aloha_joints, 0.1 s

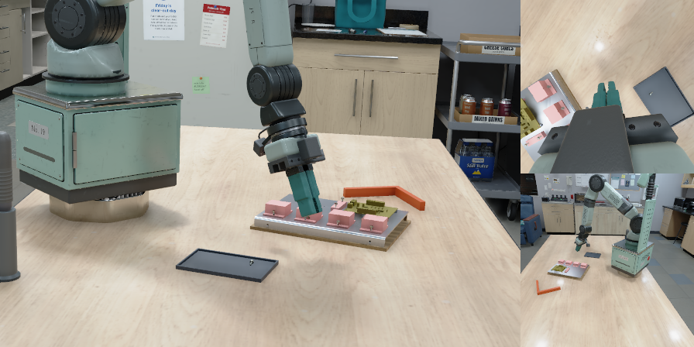R joints -27 47 -3 123 28 -16 -8, 450 137 91, 44 3 -90, 9 -100 1, 6. Camera 1439 -890 502, -71 66 -24, 67 74 4
[-0.469, 0.817, -0.049, 2.143, 0.489, -0.276, -0.146, 0.06]

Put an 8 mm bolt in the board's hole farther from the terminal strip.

[-0.471, 0.826, -0.029, 2.012, 0.346, -0.016, -0.276, 0.00]
